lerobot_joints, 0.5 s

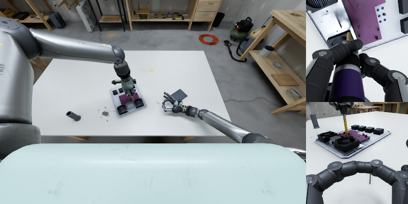R joints 17 40 -55 76 -15 43 116, 501 -73 71, 35 94 -4, 94 -35 0, 0, tips 0 -7 128, 23 78 145, 0 4 129, -23 78 145. L joints 101 26 -125 95 -56 4 -22, 556 155 147, 7 -3 -100, 100 -1 7, 24, tips 0 9 144, 23 -1 147, 0 -33 146, -23 10 140. Torso joints 802. Base. Head 0 60. Camera 123 0 751, 50 0 -87, 0 -100 0
{"right_j1.pos": 16.8, "right_j2.pos": 40.1, "right_j3.pos": -55.1, "right_j4.pos": 76.5, "right_j5.pos": -15.3, "right_j6.pos": 43.1, "right_j7.pos": 115.9, "right_grip.pos": 0, "right_thumb_x.pos": 0.0, "right_thumb_y.pos": -7.2, "right_thumb_z.pos": 128.1, "right_index_x.pos": 23.0, "right_index_y.pos": 77.5, "right_index_z.pos": 145.1, "right_middle_x.pos": 0.0, "right_middle_y.pos": 3.8, "right_middle_z.pos": 129.4, "right_ring_x.pos": -23.0, "right_ring_y.pos": 78.0, "right_ring_z.pos": 145.1, "left_j1.pos": 100.7, "left_j2.pos": 26.4, "left_j3.pos": -125.2, "left_j4.pos": 95.4, "left_j5.pos": -55.5, "left_j6.pos": 3.9, "left_j7.pos": -22.2, "left_grip.pos": 19, "left_thumb_x.pos": 0.0, "left_thumb_y.pos": 9.0, "left_thumb_z.pos": 144.3, "left_index_x.pos": 23.0, "left_index_y.pos": -1.2, "left_index_z.pos": 146.7, "left_middle_x.pos": 0.0, "left_middle_y.pos": -32.9, "left_middle_z.pos": 146.1, "left_ring_x.pos": -23.0, "left_ring_y.pos": 10.0, "left_ring_z.pos": 139.9, "t1.pos": 802.0, "forward.pos": 0.0, "left.pos": 0.0, "turn_left.pos": 0.0, "pan.pos": -0.1, "tilt.pos": 60.1}

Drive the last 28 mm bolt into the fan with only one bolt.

{"right_j1.pos": 16.8, "right_j2.pos": 40.1, "right_j3.pos": -55.2, "right_j4.pos": 76.5, "right_j5.pos": -15.2, "right_j6.pos": 43.1, "right_j7.pos": 115.9, "right_grip.pos": 0, "right_thumb_x.pos": 0.0, "right_thumb_y.pos": -3.5, "right_thumb_z.pos": 126.1, "right_index_x.pos": 23.0, "right_index_y.pos": 77.8, "right_index_z.pos": 144.7, "right_middle_x.pos": 0.0, "right_middle_y.pos": -1.7, "right_middle_z.pos": 125.9, "right_ring_x.pos": -23.0, "right_ring_y.pos": 78.1, "right_ring_z.pos": 145.2, "left_j1.pos": 103.0, "left_j2.pos": 27.1, "left_j3.pos": -124.0, "left_j4.pos": 97.0, "left_j5.pos": -57.5, "left_j6.pos": 5.2, "left_j7.pos": -21.4, "left_grip.pos": 7, "left_thumb_x.pos": 0.0, "left_thumb_y.pos": -8.1, "left_thumb_z.pos": 136.1, "left_index_x.pos": 23.0, "left_index_y.pos": -0.4, "left_index_z.pos": 146.4, "left_middle_x.pos": 0.0, "left_middle_y.pos": -5.8, "left_middle_z.pos": 137.5, "left_ring_x.pos": -23.0, "left_ring_y.pos": 10.6, "left_ring_z.pos": 139.1, "t1.pos": 802.4, "forward.pos": 0.0, "left.pos": -0.1, "turn_left.pos": 0.0, "pan.pos": -0.1, "tilt.pos": 60.1}
